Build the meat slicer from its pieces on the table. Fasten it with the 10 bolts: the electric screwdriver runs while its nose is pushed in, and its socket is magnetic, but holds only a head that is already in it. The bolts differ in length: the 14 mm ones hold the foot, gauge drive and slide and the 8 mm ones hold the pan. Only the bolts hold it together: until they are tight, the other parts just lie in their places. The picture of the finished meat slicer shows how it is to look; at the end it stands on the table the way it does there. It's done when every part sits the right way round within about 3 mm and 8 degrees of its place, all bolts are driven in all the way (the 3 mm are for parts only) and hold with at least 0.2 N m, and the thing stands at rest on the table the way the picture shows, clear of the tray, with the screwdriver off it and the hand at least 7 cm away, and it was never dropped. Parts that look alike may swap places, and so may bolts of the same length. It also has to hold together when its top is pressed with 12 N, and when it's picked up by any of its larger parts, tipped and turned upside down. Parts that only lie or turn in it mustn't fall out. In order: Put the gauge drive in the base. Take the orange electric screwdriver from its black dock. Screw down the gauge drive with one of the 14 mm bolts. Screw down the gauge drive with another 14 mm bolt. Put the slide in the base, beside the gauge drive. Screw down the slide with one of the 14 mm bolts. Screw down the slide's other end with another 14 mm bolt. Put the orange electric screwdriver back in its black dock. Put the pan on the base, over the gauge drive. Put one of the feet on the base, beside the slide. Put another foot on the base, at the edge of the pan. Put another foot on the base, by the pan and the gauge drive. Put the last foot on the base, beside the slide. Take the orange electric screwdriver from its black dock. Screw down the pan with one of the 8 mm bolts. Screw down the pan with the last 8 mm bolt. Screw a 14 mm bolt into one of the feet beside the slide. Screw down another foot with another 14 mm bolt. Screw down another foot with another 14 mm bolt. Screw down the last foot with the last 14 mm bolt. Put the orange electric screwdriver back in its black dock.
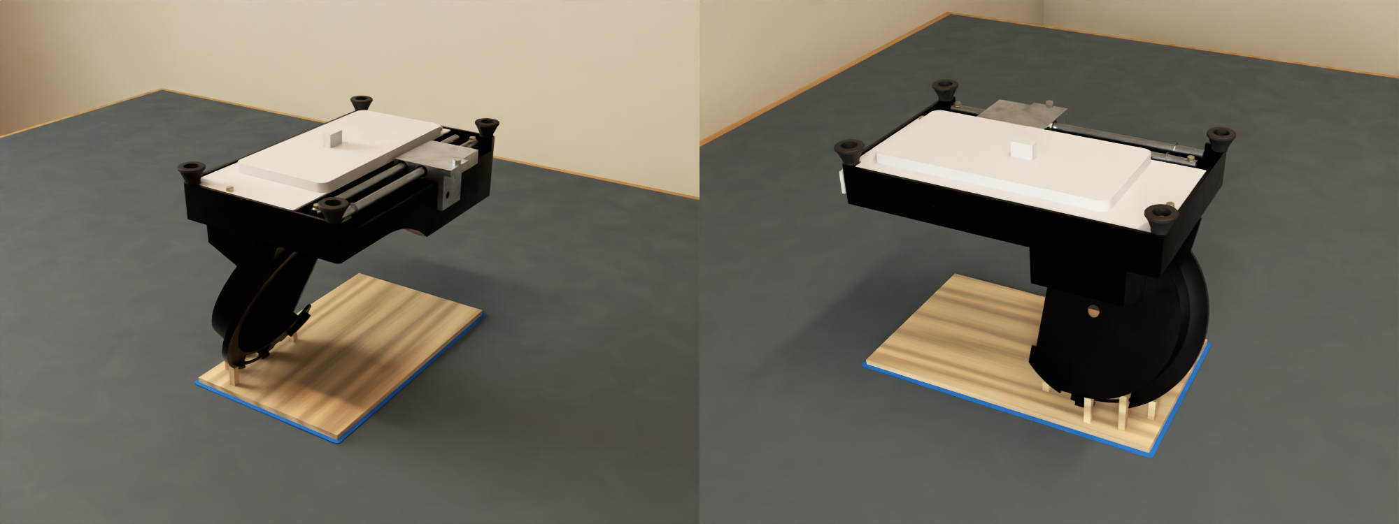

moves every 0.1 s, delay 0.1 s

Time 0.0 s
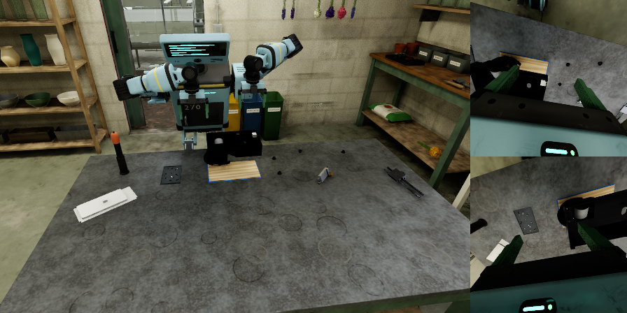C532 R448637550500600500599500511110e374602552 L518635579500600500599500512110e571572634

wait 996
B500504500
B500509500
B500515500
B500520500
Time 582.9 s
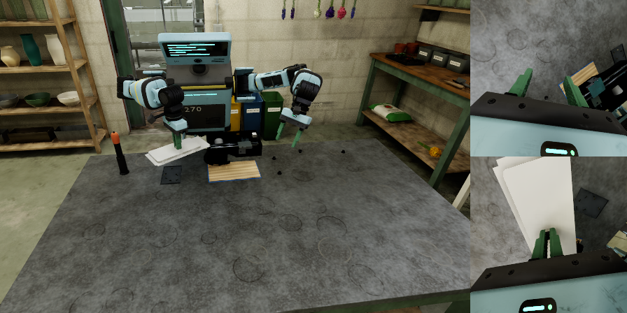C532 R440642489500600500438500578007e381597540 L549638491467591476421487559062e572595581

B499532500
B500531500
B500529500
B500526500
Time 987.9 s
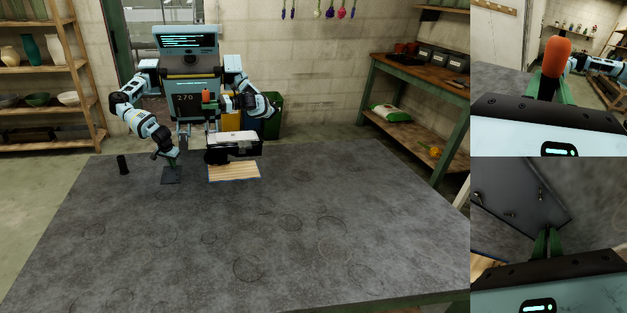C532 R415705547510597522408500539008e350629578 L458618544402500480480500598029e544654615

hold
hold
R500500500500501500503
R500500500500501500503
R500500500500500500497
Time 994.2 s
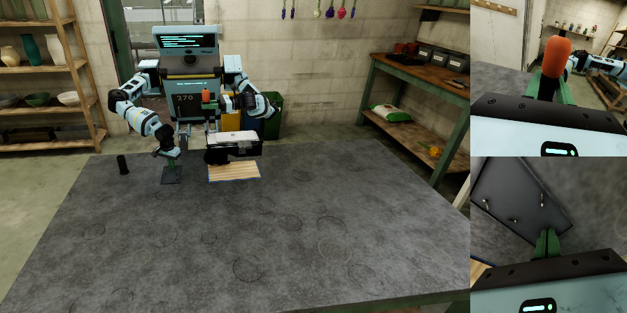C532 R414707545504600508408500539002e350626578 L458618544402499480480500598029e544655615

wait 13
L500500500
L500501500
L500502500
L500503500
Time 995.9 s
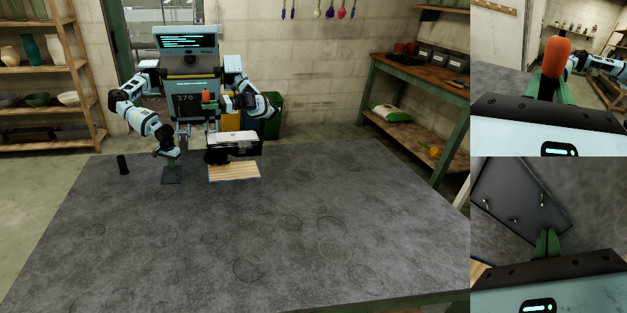C532 R414707545504600508408500539002e350626578 L458618544402500480480500598029e544655615

L500504500
L500503499
L500503499
L500503500
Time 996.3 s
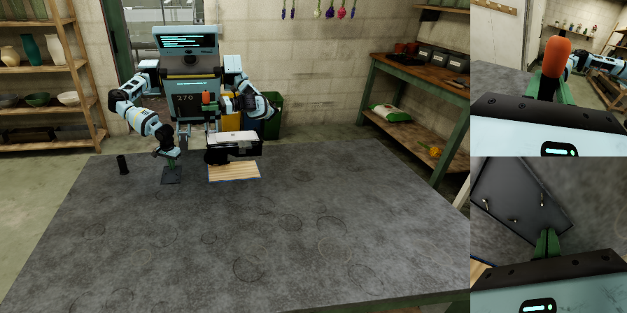C532 R414706545504600508408500539002e350626578 L459620543402499480480500598029e544656615

L500502500
L500499500
hold
hold
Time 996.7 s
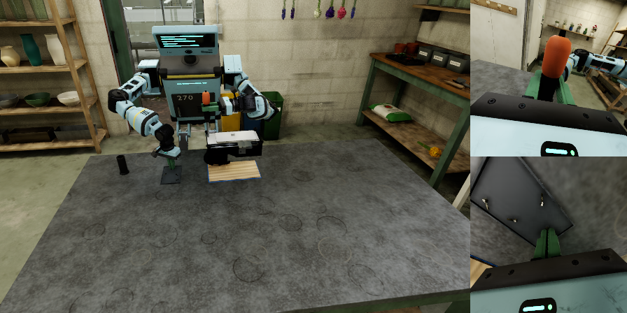C532 R414706545504600508408500539002e350626578 L459621543402500480480500598029e544656616

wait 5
L501500500
hold
L500501500
hold
L499501500
hold
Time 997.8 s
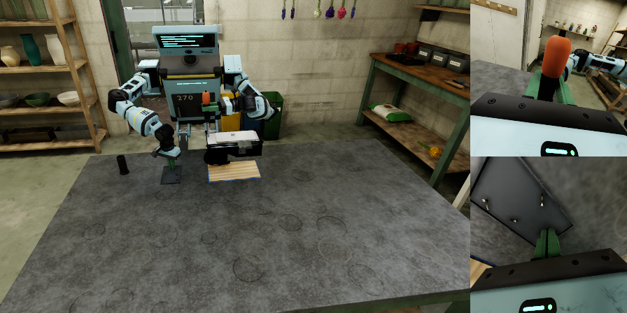C532 R414706545504600508408500539002e350626578 L459621544402499480480500598029e544656616

L499501499
L499500498
L500500498
hold
L501499499
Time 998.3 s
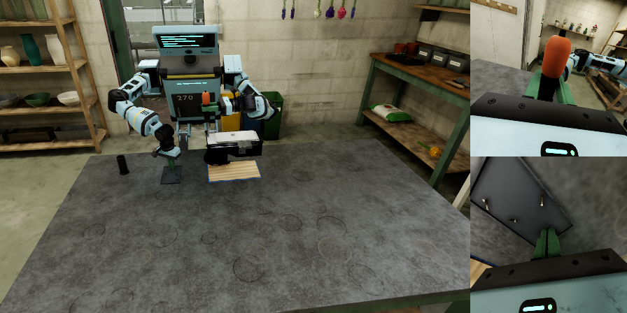C532 R414706545504600508408500539002e350626578 L458621543402500480480499598029e544656615

L502499500
L501499501
hold
hold
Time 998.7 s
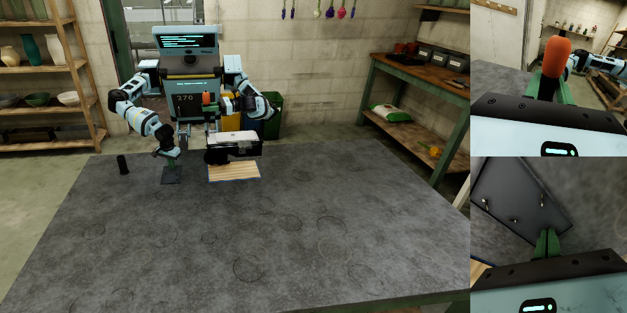C532 R414707545504600508408500539002e350626578 L459621543402499480480500598029e544656616

L500500500
hold
hold
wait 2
Le493507498
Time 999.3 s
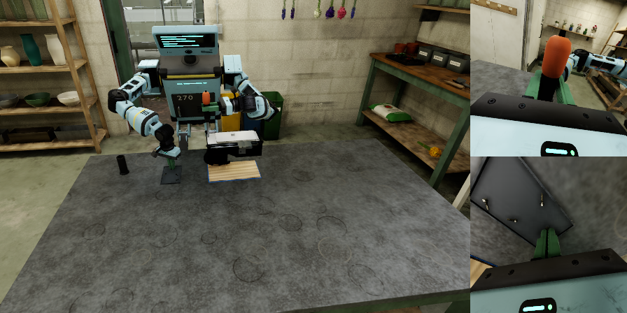C532 R414706545504600508408500539002e350626578 L459621543402499480480500598029e544656616

hold
L500502499
L500503499
L500504500
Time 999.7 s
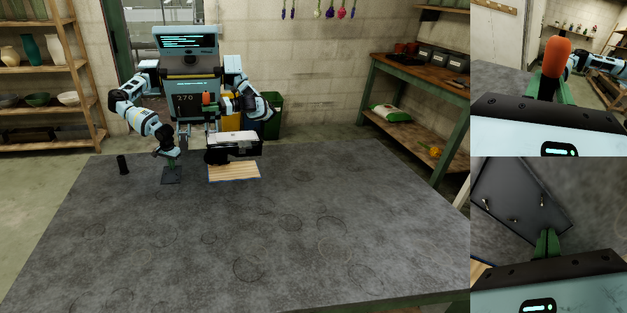C532 R414706545504600508408501539002e350626578 L459621543402499480480499598029e542658615

hold
L500504499
hold
L499504499
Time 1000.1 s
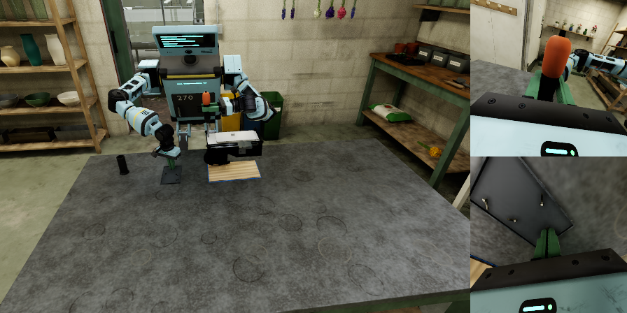C532 R414706545504600508408501539002e350626578 L459621543402499480480499598029e542658616

hold
L499505499
hold
L500504499
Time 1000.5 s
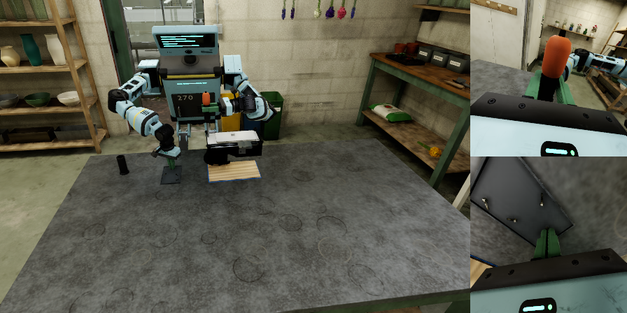C532 R414706545504600508408501539002e350626578 L459621543402499480480499598029e542658616

hold
hold
L500505499
hold
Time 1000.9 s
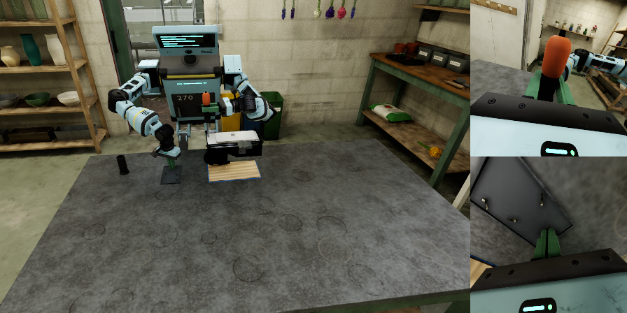C532 R414706545504600508408501539002e350626578 L459621543402499480480499598029e542659616

hold
hold
hold
hold
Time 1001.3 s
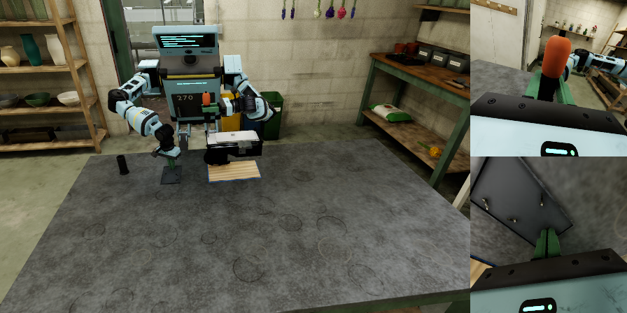C532 R414706545504600508408501539002e350626578 L459622543402499480480499598029e542659616

hold
hold
hold
Le495506500
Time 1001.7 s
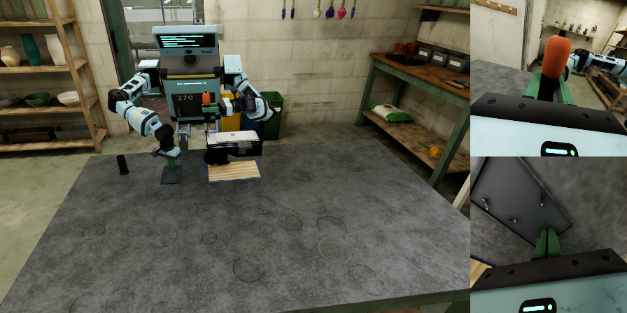C532 R414706545504600508408501539002e350626578 L459622543402499480480499598029e542659616

hold
L499503499
L500501499
hold
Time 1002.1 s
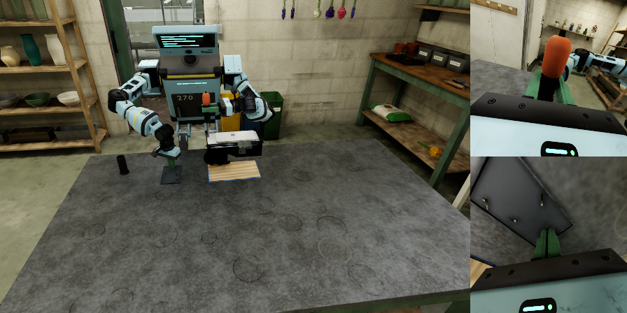C532 R414706545504600508408501539002e350626578 L459622543402499480480499598029e541660615

L500501499
hold
L500501500
L500501500
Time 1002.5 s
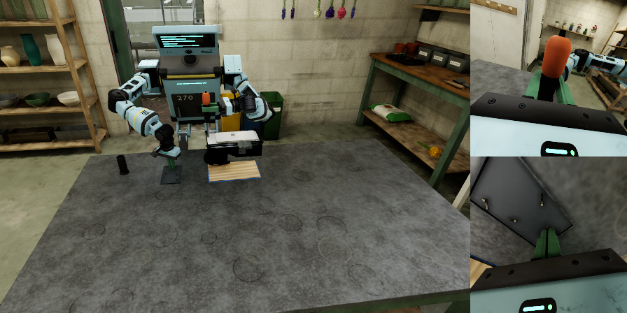C532 R414706545504600508408500539002e350626578 L459621543402499480480499598029e541660615

L500500499
hold
hold
hold
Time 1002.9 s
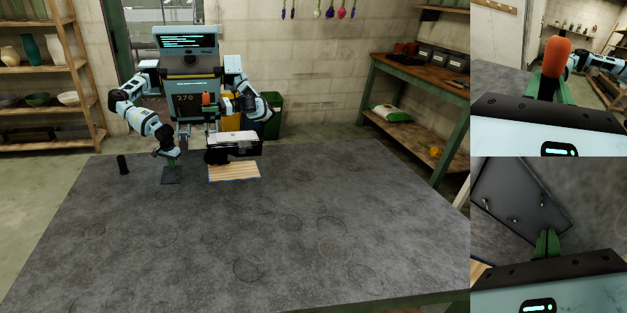C532 R414706545504600508408500539002e350626578 L459621543402500480480499598029e541659615

hold
hold
hold
hold
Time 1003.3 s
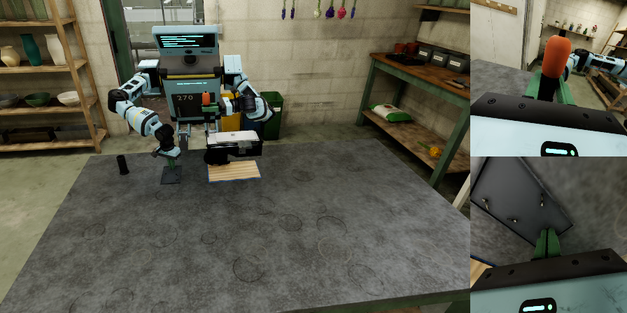C532 R414706545504600508408500539002e350626578 L459621543402500480480499598029e541659615

hold
hold
hold
L501500500
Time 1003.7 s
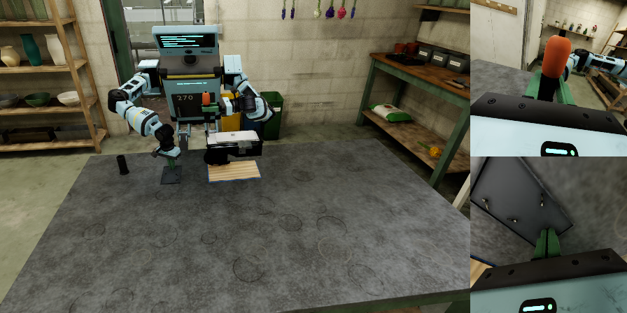C532 R414706545504600508408500539002e350626578 L459621543402499480480499598029e541659615

hold
L501500501
L500500501
L499500500
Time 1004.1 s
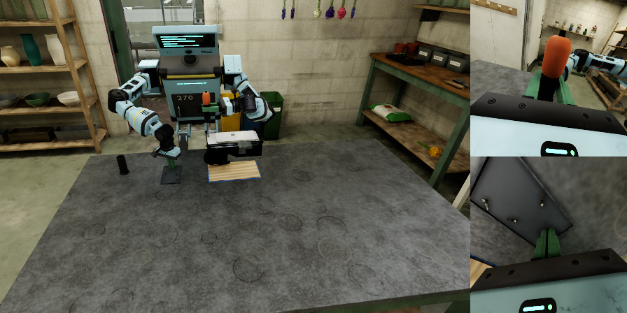C532 R414706545504600508408500539002e350626578 L459621544402499480480500598029e541660615

hold
L499500499
L499500499
L499500499
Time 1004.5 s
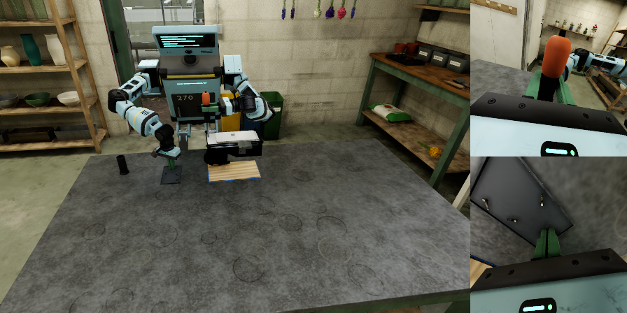C532 R414706545504600508408500539002e350626578 L458621543402500480480500598029e541659615

L500500498
hold
L501499499
L502500499
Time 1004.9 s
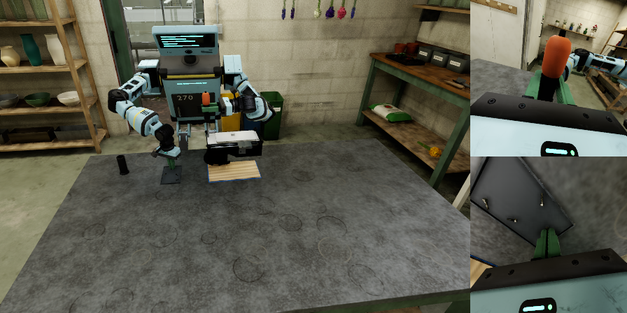C532 R414706545504600508408500539002e350626578 L458621543402500480480499598029e541659615

L502500500
L502500501
L501500501
L500500501
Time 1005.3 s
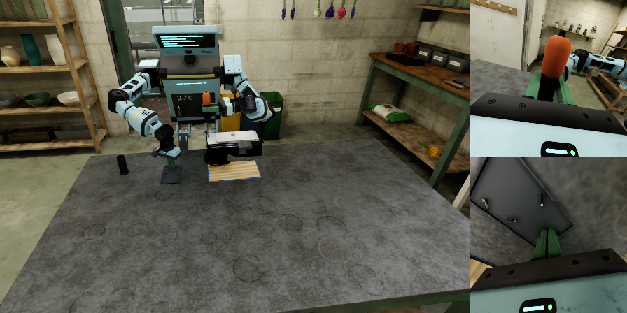C532 R414706545504600508408501539002e350626578 L459621543402499480480499598029e541660615

L499500502
L499500501
L498500500
L498500499
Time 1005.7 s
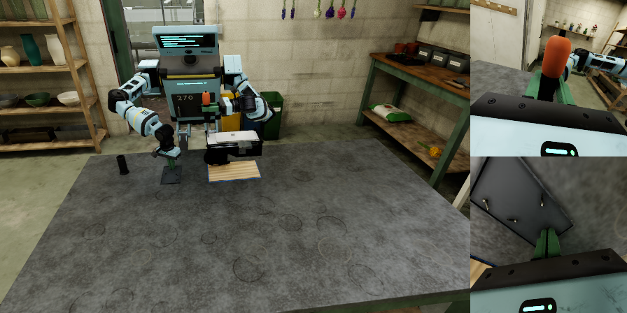C532 R414706545504600508408500539002e350626578 L459621544402499480480500598029e541660616

L499500498
hold
L500500498
L501500498
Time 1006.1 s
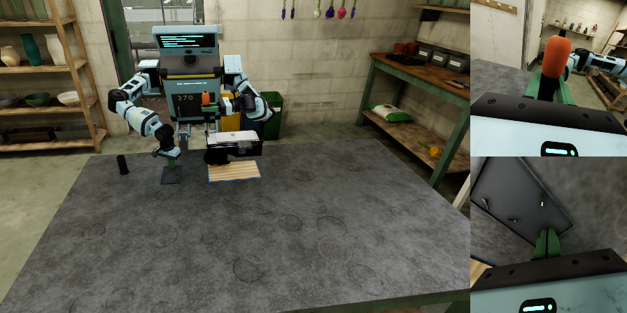C532 R414706545504600508408500539002e350626578 L458621543402500480480499598029e541659615

L502500498
L502499499
L502500500
L502500501
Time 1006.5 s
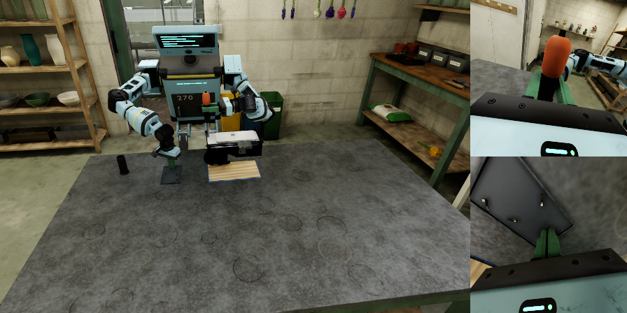C532 R414706545504600508408500539002e350626578 L459621543402499480480499598029e541659615

L502500502
L500500501
L499500499
L499500499
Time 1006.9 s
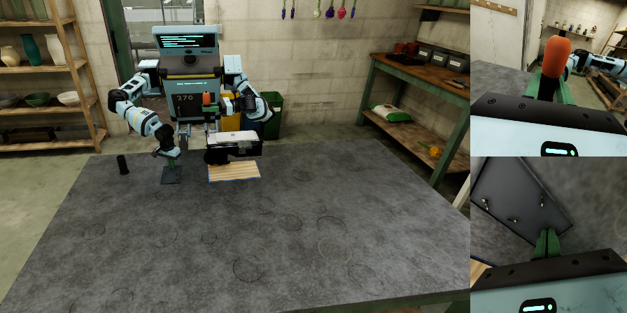C532 R414706545504600508408500539002e350626578 L459621544402499480480500598029e541660616

hold
hold
hold
hold
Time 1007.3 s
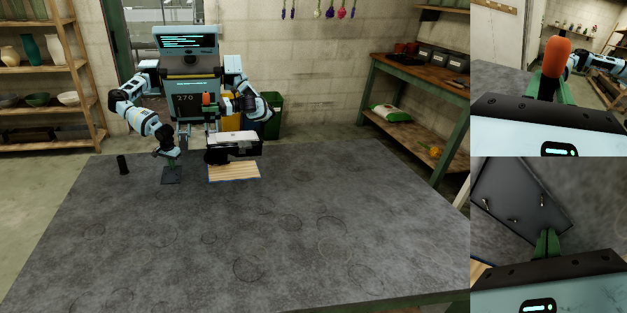C532 R414706545504600508408500539002e350626578 L459621543402499480480499598029e541660615

hold
Le494506499
hold
L500501500
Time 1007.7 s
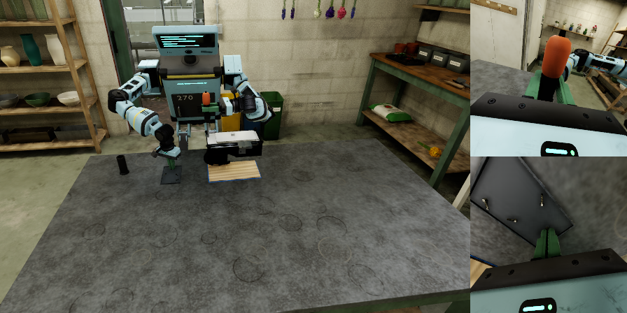C532 R414707545504600508408500539002e350626578 L459621543402499480480499598029e540661615

L500503500
hold
L500504499
hold
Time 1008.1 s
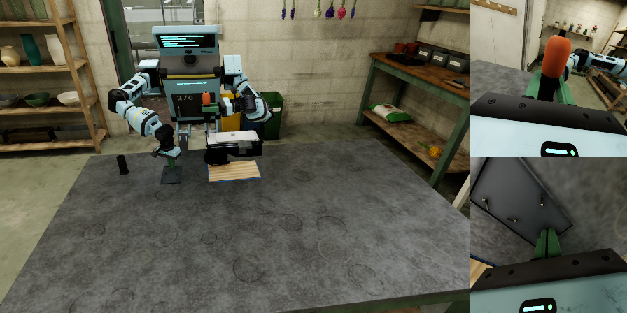C532 R414706545504600508408501539002e350626578 L459621544402499480480500598029e539661615

L500504499
L499504499
L499505499
hold
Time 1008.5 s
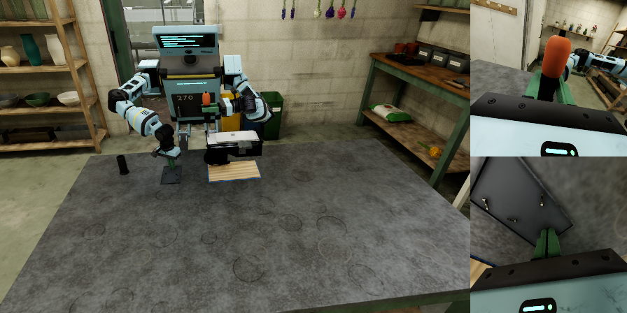C532 R414706545504600508408501539002e350626578 L459622544402499480480500598029e539662615

L500504499
L500504499
hold
L500505499
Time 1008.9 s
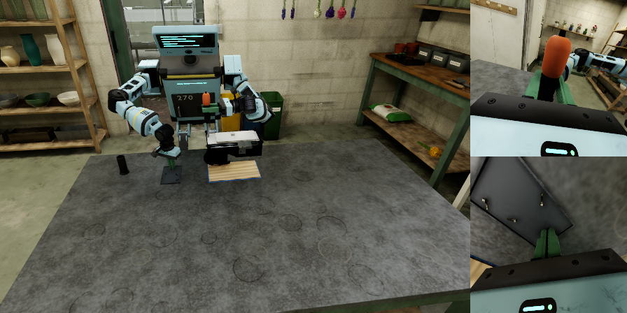C532 R414706545504600508408501539002e350626578 L459622544402499480480500598029e539662615

hold
hold
hold
hold
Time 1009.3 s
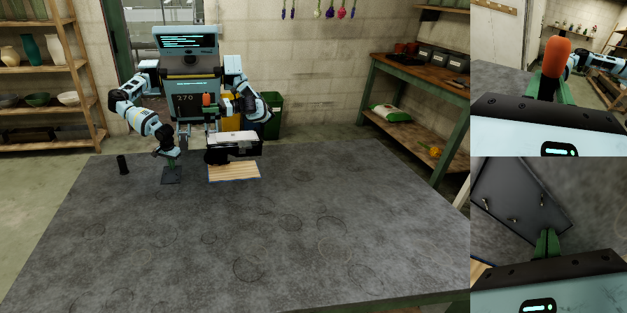C532 R414706545504600508408501539002e350626578 L459622544402499480480500598029e539662616

L499505499
hold
hold
L500504499
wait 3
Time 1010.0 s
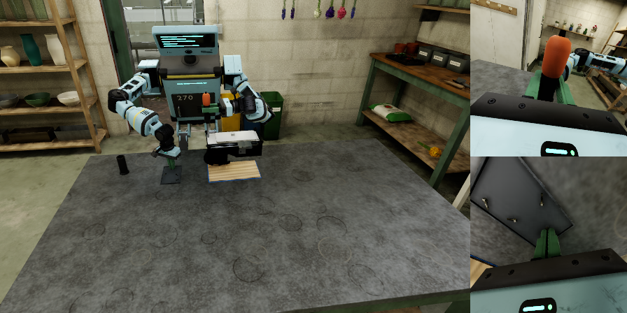C532 R414706545504600508408501539002e350626578 L459622544402499480480500598029e539662616

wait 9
R500499500
R500498500
R501494499500499499500 L500502499
R502490498500497497500 L500500499
R503486498499494495500 L500498499
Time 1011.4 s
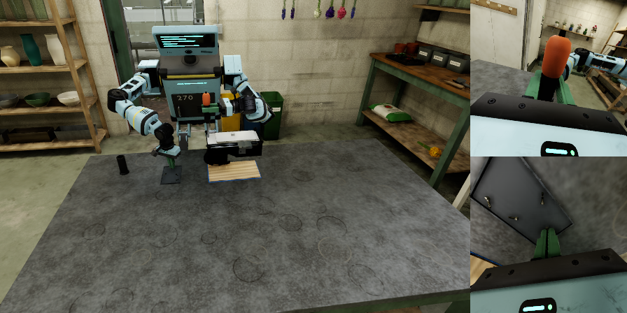C532 R415704545505600508408502538002e349626578 L459622544402499480480500598029e539662615

R505484497498488491500 L500496499
R507483496496483486500 L500492499
R508483496494479483500 L499486499499500500500
R508482496492476481500 L495483499
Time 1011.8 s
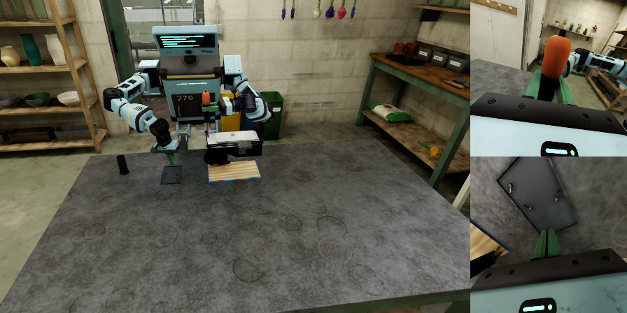C532 R417697543520598506403519518002e344625579 L459619543402499480480500598029e539661615

R508483496491476481500 L487486497
R508483496490476481500 L478488493
R508482495487477481500 L468492490
R507482495485478481500 L461496488
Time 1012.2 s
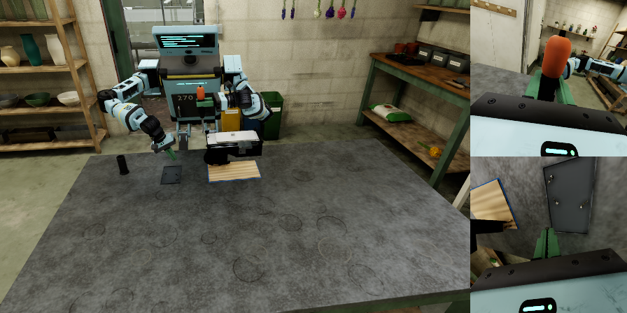C532 R421689541545589503413545478002e335628583 L451614541402499480480500598029e536657610

R508482496484479482500 L458498487
R509482495483480482500 L459499488
R509481494481481482500 L463499490
R508481495480482482500 L471500492500499500500
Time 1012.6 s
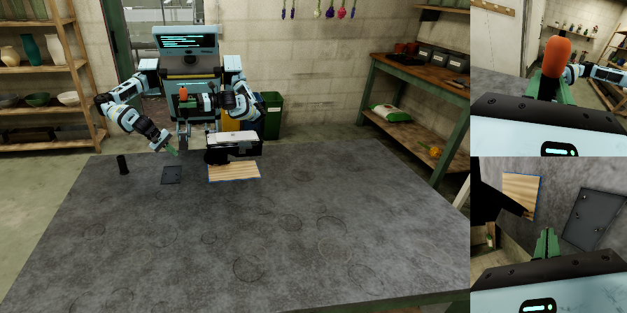C532 R425680539570572500444554437002e327636588 L431613535402499480480500598029e522653601

R508481496478483482500 L480499495
R508481495477485482500 L489498497
R508481496476487483500 L496499499
R507481496476488483500
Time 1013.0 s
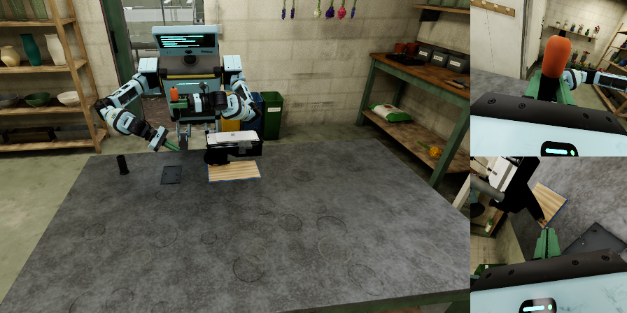C532 R428672537585553497472541413002e325643591 L425613534402499479479500598029e518652599

R507480496475490483500e501520507
R506480497477492485500
R504481499481494488500
R503483499486496491500
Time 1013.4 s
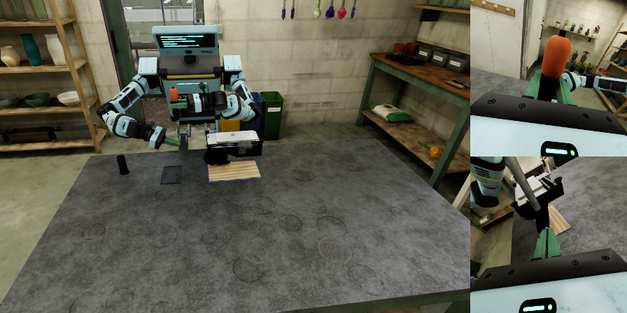C532 R431664536595531495491511401002e325651594 L425613534402499479479500598029e518652599

R502485499492498495500
R501488499496499498500
R500492500
R500496501
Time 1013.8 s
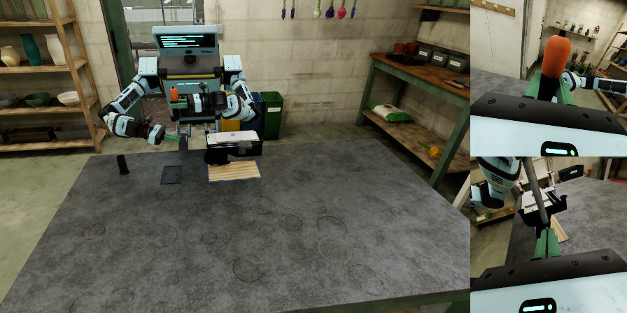C532 R431658535597524495495500400002e326654595 L425613534402499479479500598029e518652599

hold
R500499500
hold
hold
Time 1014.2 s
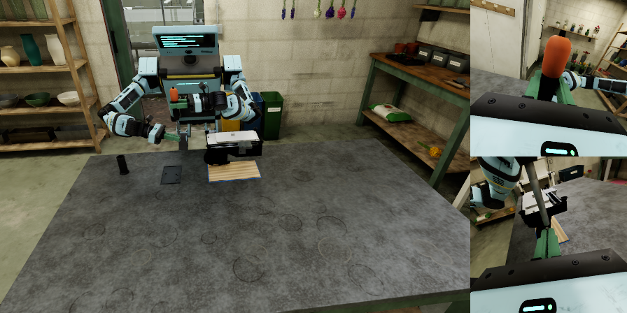C532 R431657535597524495495500400002e326653595 L425613534402499479479500598029e518652599

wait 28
R500499500
R500497499500500499500
R500495499
R500496499
R500496500
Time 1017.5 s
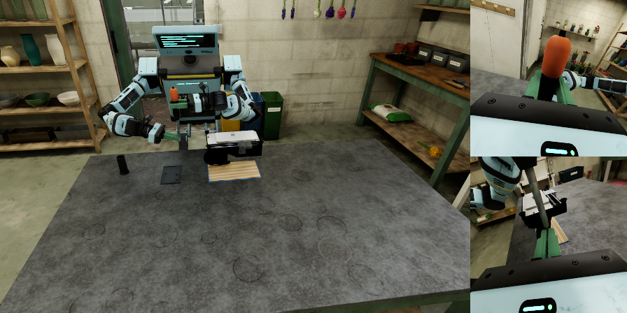C532 R431656535597523495495500400002e326653594 L425613534402499479479500598029e518652599

R500497500
hold
hold
hold
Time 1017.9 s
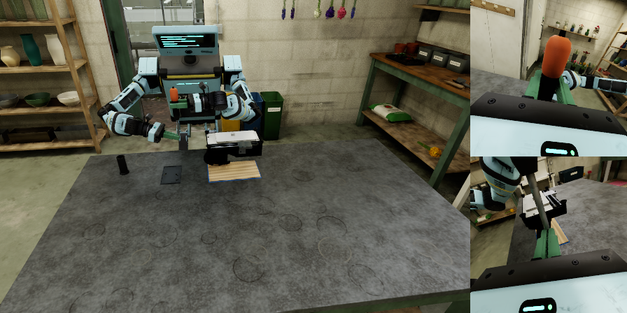C532 R431655535597524495495500400002e326652594 L425613534402499479479500598029e518652599

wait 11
R500499500500500499500
hold
hold
hold
R500497500
R500496500
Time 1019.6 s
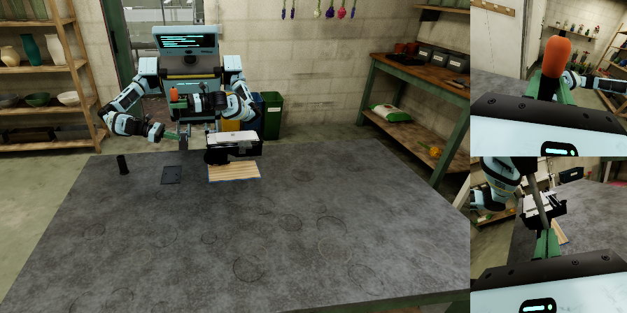C532 R431654535597523495495500400002e326653594 L425613534402499479479500598029e518652599

R500495500
R500495500
hold
hold
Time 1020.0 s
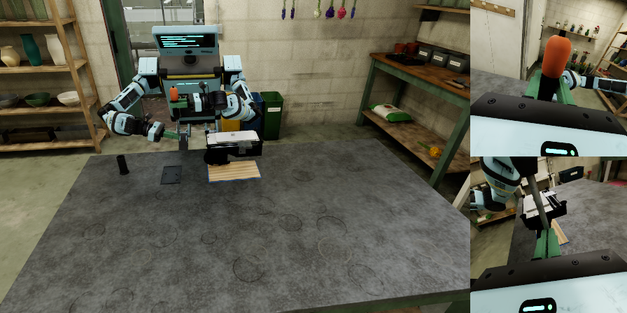C532 R431654535597524495495500400002e326652594 L425612534402499479479500598029e518652599

hold
hold
hold
hold
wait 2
